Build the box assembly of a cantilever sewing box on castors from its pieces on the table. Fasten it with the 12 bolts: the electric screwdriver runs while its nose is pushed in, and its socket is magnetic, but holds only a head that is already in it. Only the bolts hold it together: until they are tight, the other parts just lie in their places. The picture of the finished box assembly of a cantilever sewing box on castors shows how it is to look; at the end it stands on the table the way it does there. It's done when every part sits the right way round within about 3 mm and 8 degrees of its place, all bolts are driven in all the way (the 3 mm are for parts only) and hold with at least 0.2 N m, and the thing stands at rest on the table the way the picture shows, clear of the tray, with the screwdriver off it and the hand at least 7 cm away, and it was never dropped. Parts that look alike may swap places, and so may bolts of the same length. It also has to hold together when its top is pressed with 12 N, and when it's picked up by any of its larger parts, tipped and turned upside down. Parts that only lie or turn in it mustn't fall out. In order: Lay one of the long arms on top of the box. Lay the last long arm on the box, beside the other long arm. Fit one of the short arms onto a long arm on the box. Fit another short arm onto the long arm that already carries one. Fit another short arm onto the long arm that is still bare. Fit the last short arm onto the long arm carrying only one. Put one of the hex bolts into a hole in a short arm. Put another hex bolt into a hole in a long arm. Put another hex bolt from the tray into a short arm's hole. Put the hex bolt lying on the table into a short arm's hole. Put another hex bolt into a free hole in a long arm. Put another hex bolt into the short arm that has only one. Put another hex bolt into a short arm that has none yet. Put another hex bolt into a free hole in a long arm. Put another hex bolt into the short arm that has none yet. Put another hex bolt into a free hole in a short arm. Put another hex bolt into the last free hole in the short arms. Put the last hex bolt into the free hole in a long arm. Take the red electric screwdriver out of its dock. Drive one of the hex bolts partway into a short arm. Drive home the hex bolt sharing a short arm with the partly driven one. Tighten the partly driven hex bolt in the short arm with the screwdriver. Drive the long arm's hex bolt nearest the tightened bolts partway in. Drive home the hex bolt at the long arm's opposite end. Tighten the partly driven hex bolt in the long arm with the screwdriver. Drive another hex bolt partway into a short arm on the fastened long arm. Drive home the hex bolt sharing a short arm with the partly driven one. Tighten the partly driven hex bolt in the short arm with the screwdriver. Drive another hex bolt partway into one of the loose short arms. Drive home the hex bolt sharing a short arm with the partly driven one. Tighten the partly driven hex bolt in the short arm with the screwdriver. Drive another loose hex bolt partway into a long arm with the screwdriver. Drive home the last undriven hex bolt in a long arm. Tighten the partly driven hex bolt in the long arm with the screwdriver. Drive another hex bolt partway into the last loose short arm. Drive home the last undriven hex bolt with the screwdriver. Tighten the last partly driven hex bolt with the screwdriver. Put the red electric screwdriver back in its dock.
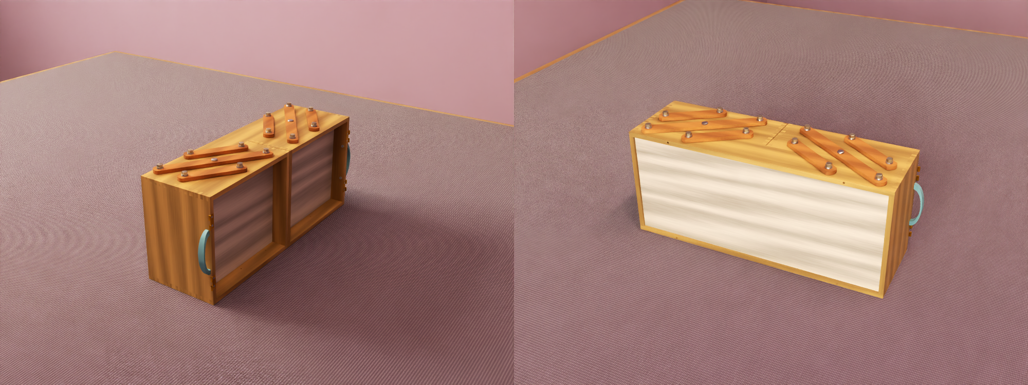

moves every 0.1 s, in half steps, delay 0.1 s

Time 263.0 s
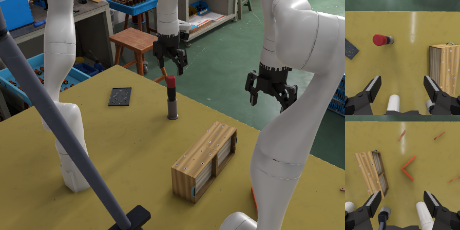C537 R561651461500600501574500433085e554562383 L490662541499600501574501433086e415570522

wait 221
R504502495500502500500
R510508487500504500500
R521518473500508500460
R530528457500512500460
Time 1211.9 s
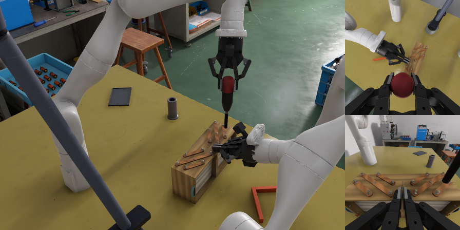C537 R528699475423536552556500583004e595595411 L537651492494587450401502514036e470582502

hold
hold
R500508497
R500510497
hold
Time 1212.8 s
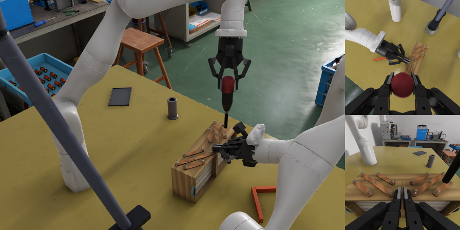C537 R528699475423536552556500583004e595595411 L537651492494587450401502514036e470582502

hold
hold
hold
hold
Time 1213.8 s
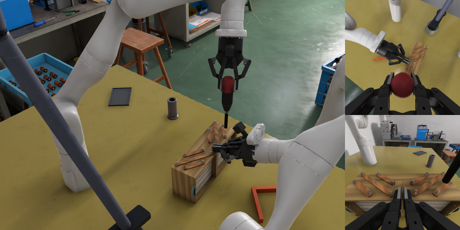C537 R528699475423536552556500583004e594595411 L537651492494587450401502514036e470582502

hold
hold
R501508498
R500510497
hold
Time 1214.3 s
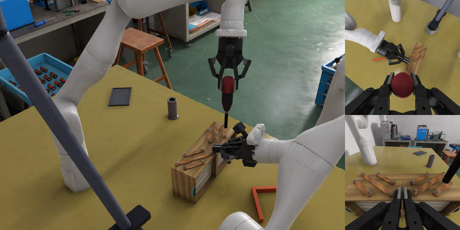C537 R528699475423536552556500583004e595595411 L537651492494587450401502514036e470582502

hold
R500508497
hold
hold
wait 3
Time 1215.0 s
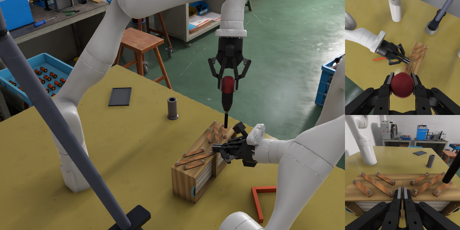C537 R528699475423536552556500583004e594595411 L537651492494587450401502514036e470582502

hold
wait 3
L500502500
L500508500
L498512499
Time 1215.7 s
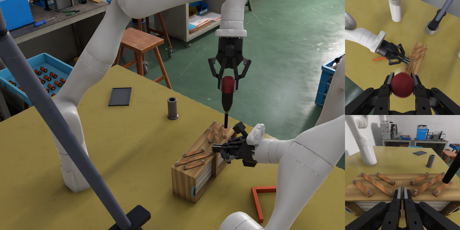C537 R528699475423536552556500583004e594595411 L537651492494587450401502514036e470582502

L498512499
L498512499
L500510500
L500512500
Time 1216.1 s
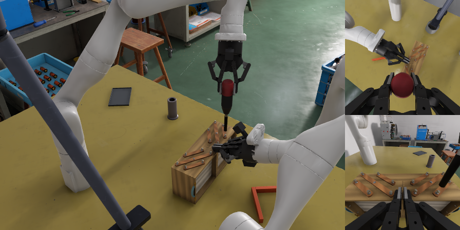C537 R528699475423536552556500583004e594595411 L537654492494587450401502514036e470582502

L500512500
L500514500
L500512500
L498512499
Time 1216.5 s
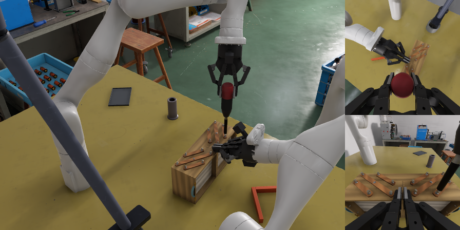C537 R528699475423536552556500583004e594595411 L537657492494587450401502514036e470582502

L498512499
L500510500
L500508500
hold
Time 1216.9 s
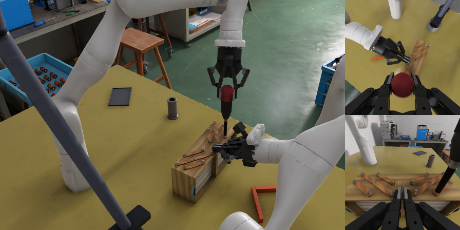C537 R528699475423536552556500583004e594595411 L537659491494587451401502514036e470582501

L500506500
hold
R501506498
R501508498
L500508500
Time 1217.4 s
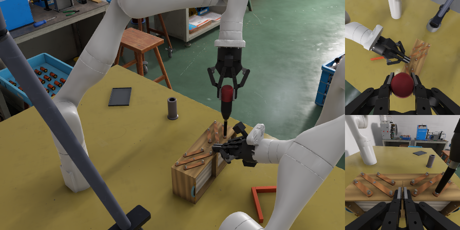C537 R528699475423536552556500583004e594595411 L537659491494587451401502515036e470582501

hold
R501510498 L502510501
L502512501
hold
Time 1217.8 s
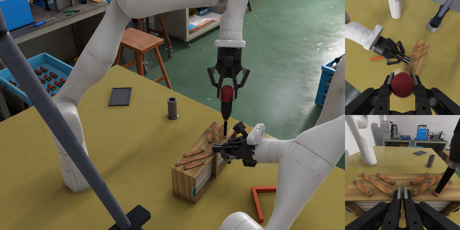C537 R528699475423536552556500583004e594595411 L537659491494587451401502515036e470582501

L499512502
hold
R500506497 L500514500
R500510497
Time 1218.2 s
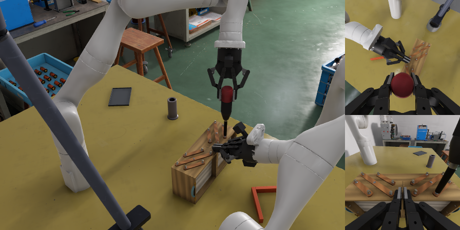C537 R528699475423536552556500583004e595595411 L537660491495587451401502514036e470582502

L500516500
hold
hold
hold
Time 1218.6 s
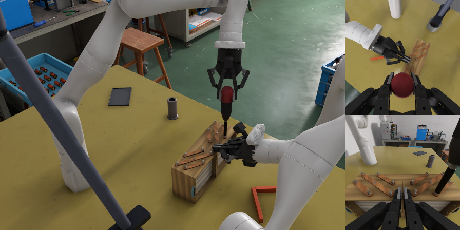C537 R528699475423536552556500583004e595595411 L537660491494587451401502514036e470582501

L500514500
hold
hold
hold
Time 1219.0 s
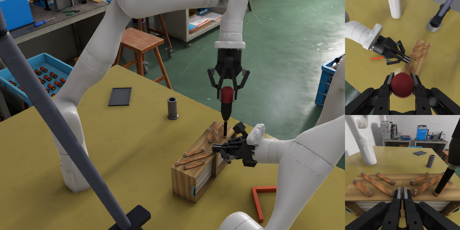C537 R528699475423536552556500583004e595595411 L537660491494587451401502514036e470582501

hold
R500508497
hold
hold
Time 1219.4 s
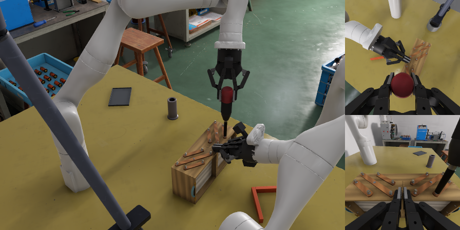C537 R528699475423536552556500583004e595595411 L537660491494587451401502514036e470582501

R501506498
R501510498
hold
hold
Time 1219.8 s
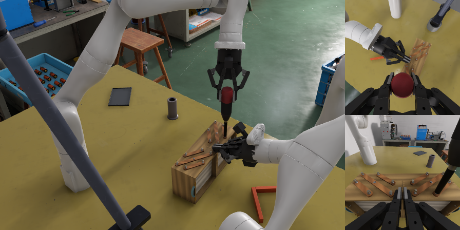C537 R528699475423536552556500583004e594595411 L537660491494587451401502514036e470582501

hold
hold
L500510500
L500504500
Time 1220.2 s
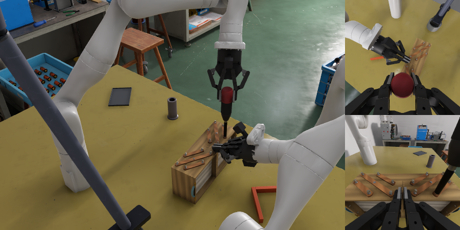C537 R528699475423536552556500583004e595595411 L537660491494587451401502514036e470582501

R501508498 L501498498
R500510497 L501498498
R501508498
R500510497 L500502500
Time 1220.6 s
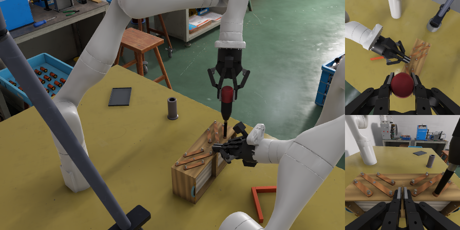C537 R528699475423536552556500583003e595595411 L537660491494587451401502514036e470582501

hold
hold
hold
hold
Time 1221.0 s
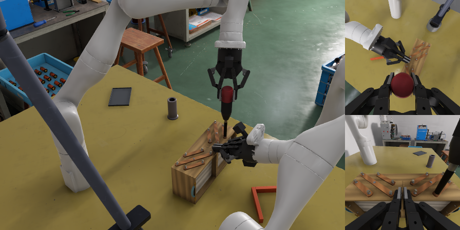C537 R528699475423536552556500583004e595595411 L537660491494587451401502514036e470582501

L500504500
R500508497 L500506500
R500510497 L500508500
L500508500
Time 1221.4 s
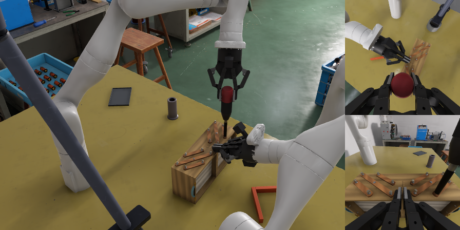C537 R528699475423536552556500583003e595595411 L537660491494587451401502514036e470582501

L500508500
L500510500
L500512500
hold
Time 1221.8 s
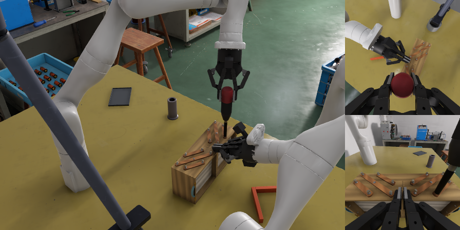C537 R528699475423536552556500583004e595595411 L537660491494587451401502514036e470582501

L500512500
R501506498
hold
R500510497 L500510500
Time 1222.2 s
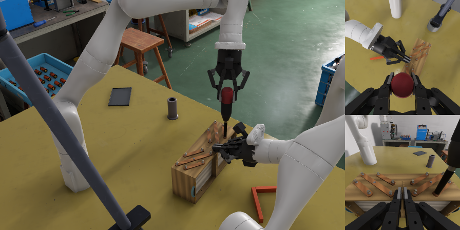C537 R528699475423536552556500583004e595595411 L537661491495587450401502514036e470582502

hold
hold
hold
hold
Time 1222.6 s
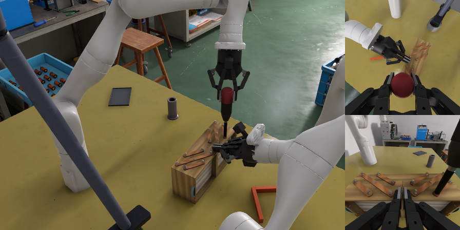C537 R528699475423536552556500583004e595595411 L537661491494587451401502514036e470582502

hold
hold
hold
L500506500
L500500500
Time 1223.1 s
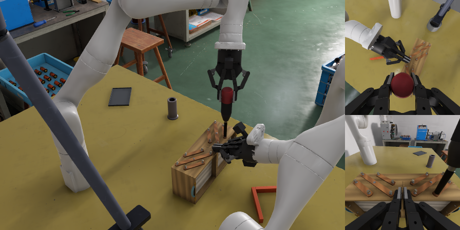C537 R528699475423536552556500583004e595595411 L537661491494587451401502514036e470582502

L500496500
hold
R501506498
R500510497
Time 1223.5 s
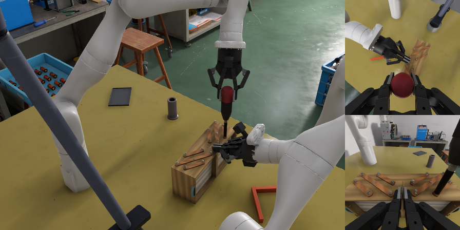C537 R528699475423536552556500583004e595595411 L537660491494587450401502514036e470582502

hold
hold
R500508497
L500502500
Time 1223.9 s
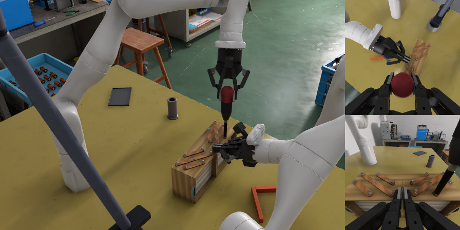C537 R528699475423536552556500583004e595595411 L537660491494587450401502514036e470582502

hold
L500500500
L498498499
L498494499
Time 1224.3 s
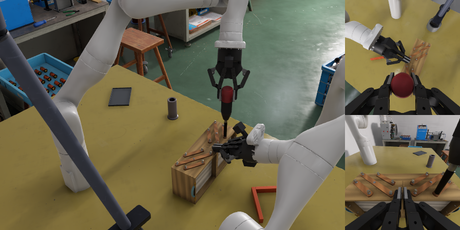C537 R528699475423536552556500583004e595595411 L537660491494587450401502514036e470582502

L500484500
R501506498 L499476502
R500510497 L498466509
L500474520500498500500
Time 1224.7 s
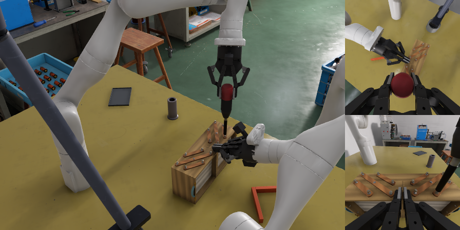C537 R528699475423536552556500583004e594595411 L537657491494587451401502515036e469582502

L501480538499496502500
R500508497 L502484550499494502500
L503486555500494500500
R501506498 L503490545
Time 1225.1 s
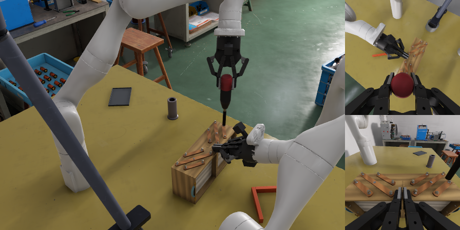C537 R528699475423536552556500583004e595595411 L537653500495587450401501511036e470584505

R501508498 L500494533500498500500
L500498520500498500500
L502500511
hold
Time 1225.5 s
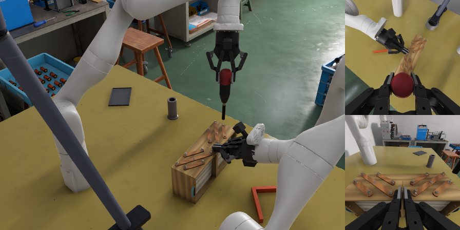C537 R528699475423536552556500583004e594595411 L537652506496587450400501510036e471586509

hold
R500510497
hold
hold
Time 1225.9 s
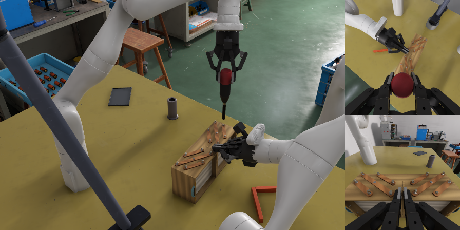C537 R528699475423536552556500583004e594595411 L537652506496587450400501510036e471586509

hold
hold
hold
hold
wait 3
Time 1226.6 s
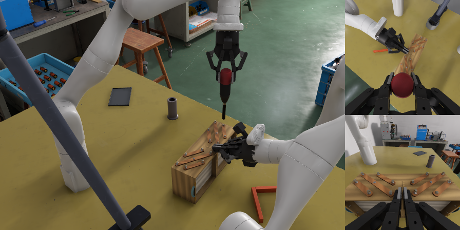C537 R528699475423536552556500583004e595595411 L537652506496587450400501510036e471586509

hold
hold
hold
hold
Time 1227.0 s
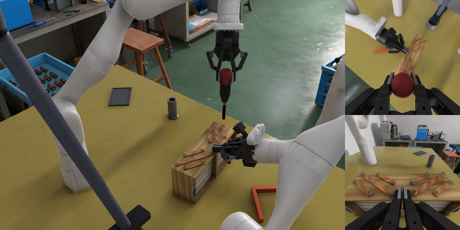C537 R528699475423536552556500583004e595595411 L537652506496587450400501510036e471586509

hold
hold
hold
hold
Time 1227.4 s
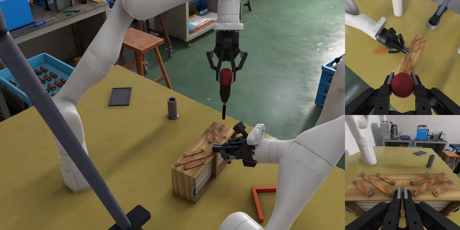C537 R528699475423536552556500583004e595595411 L537652506496587450400501510036e471586509

hold
hold
hold
hold
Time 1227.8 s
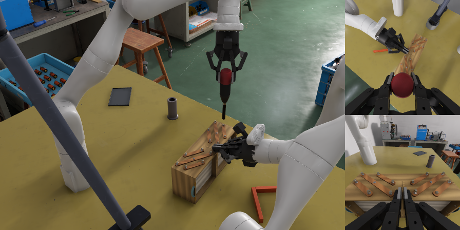C537 R528699475423536552556500583004e595595411 L537652506496587450400501510036e471586509

R500508497
R500510497
hold
hold
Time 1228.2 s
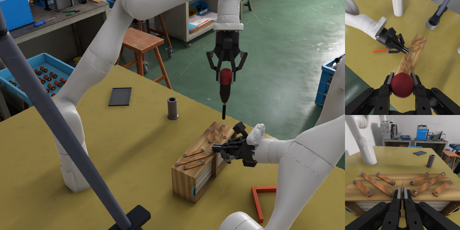C537 R528699475423536552556500583004e595595411 L537652506496587450400501510036e471586509

R501508498
R500510497
hold
hold
hold
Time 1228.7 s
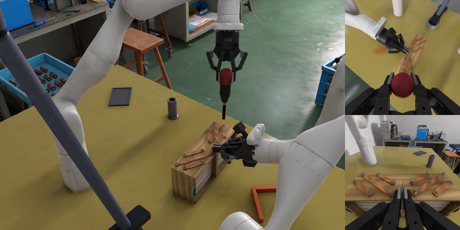C537 R528699475423536552556500583004e595595411 L537652506496587450400501510036e471586509

hold
hold
hold
R501508498
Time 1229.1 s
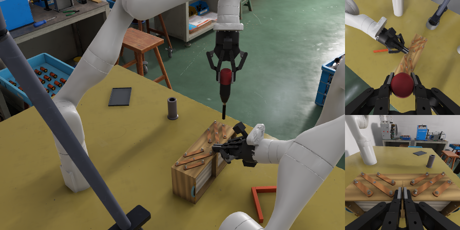C537 R528699475423536552556500583004e595595411 L537652506496587450400501510036e471586509

R500510497
hold
hold
hold
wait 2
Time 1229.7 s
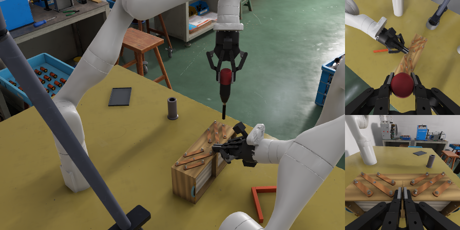C537 R528699475423536552556500583004e595595411 L537652506496587450400501510036e471586509

hold
hold
hold
hold
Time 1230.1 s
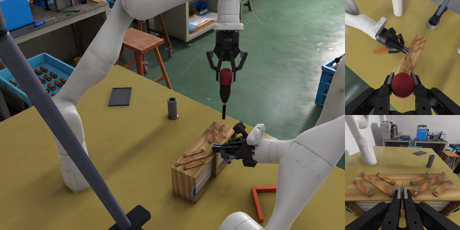C537 R528699475423536552556500583004e595595411 L537652506496587450400501510036e471586509

hold
R501508498
hold
L500502500
L500508500
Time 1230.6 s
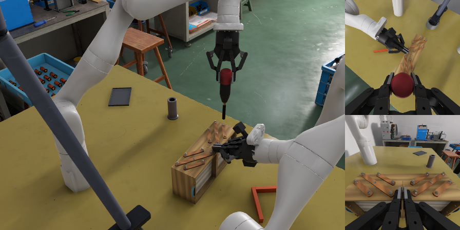C537 R528699475423536552556500583004e595595411 L537652506496587450400501510036e471586509

R500510497 L499512502
L499512502
L499512502
R500508497 L500512500
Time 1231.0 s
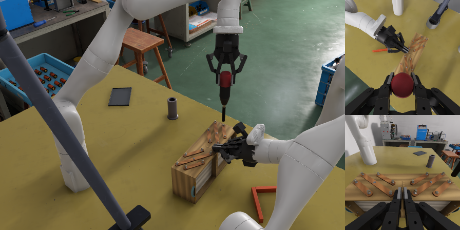C537 R528699475423536552556500583004e595595411 L537655506496587450400501510036e471586509

L500512500
L498512499
L500512500
L502512501
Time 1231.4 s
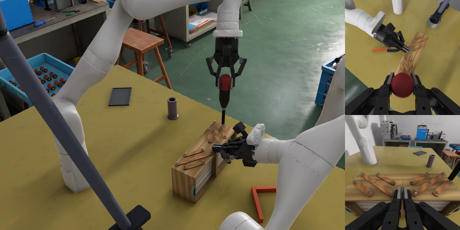C537 R528699475423536552556500583004e594595411 L537658506496587450400501510036e471586509

L500508500
hold
hold
hold
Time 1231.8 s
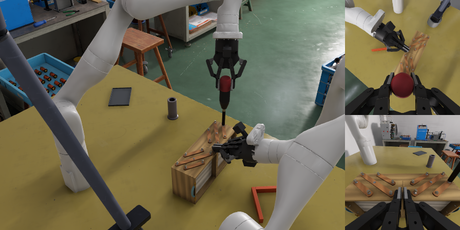C537 R528699475423536552556500583003e594595411 L537659506497587451400502510036e471586509

hold
R500510497
hold
L500504500
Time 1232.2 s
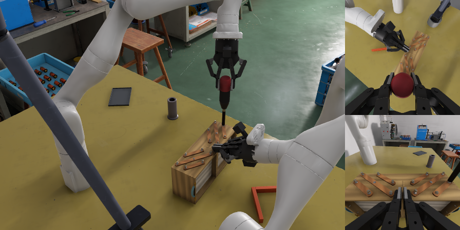C537 R528699475423536552556500583004e594595411 L537659506497587451400502510036e471586509

L499506502
hold
L499508502
L500508500
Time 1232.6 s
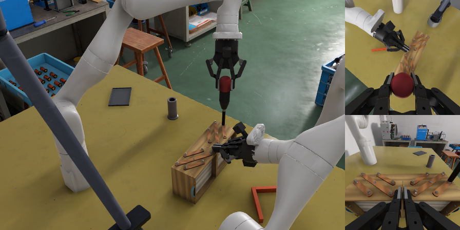C537 R528699475423536552556500583004e595595411 L537659506497587450400502510036e471586509

L500510500
hold
L500506500
L500508500
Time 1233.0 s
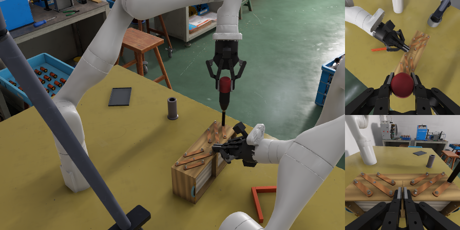C537 R528699475423536552556500583004e595595411 L537660506497587450400502510036e471586509

R501506498 L500510500
R501510498 L500510500
R501508498 L500510500
R500510497 L500512500
